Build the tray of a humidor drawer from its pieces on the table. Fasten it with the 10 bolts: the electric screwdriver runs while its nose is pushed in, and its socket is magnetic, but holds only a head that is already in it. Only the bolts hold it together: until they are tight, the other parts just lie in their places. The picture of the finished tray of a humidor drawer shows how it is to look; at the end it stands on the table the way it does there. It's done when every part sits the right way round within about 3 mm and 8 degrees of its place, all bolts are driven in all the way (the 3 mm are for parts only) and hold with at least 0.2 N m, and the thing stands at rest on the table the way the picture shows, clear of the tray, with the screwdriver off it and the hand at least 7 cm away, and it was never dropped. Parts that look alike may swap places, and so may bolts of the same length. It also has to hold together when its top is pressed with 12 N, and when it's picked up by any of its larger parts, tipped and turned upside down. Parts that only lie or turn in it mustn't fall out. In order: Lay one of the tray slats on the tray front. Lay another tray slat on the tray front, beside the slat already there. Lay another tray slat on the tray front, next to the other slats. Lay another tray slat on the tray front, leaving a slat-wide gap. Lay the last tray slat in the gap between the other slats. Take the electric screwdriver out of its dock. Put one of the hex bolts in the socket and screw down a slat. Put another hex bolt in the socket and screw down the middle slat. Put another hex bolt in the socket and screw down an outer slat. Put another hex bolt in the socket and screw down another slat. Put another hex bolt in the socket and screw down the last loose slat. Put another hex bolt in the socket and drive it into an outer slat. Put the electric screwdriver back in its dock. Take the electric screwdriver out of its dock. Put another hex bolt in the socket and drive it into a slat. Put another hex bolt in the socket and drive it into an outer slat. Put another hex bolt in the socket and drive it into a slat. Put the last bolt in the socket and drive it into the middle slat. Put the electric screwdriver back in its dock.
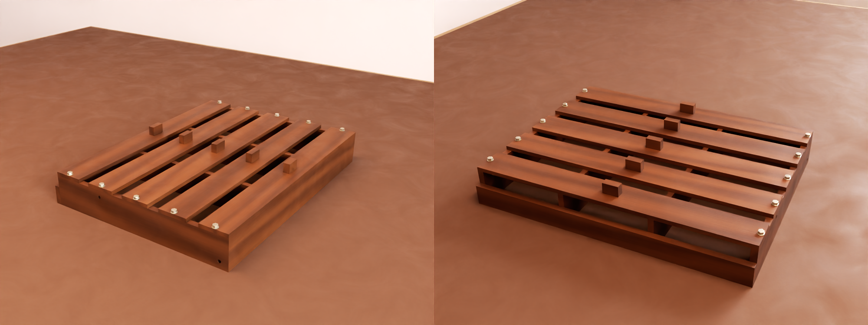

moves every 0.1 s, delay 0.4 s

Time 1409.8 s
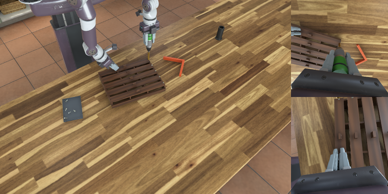C551 R460741503546585527551500414008e432623488 L506711523499600501586500550033e497585530

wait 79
L499500500
L499501500
L499502500
L499503500
L499503500
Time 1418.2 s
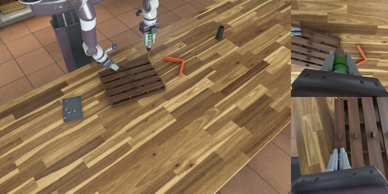C551 R460741503546585527551500414008e432623488 L506711523499600501586500550033e497585530

hold
Le497503502
hold
hold
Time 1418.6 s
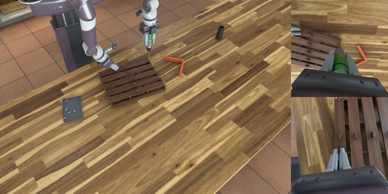C551 R460741503546585527551500414008e432623488 L506712523499600501586500550033e497586530

L498501500
L498502500
hold
hold
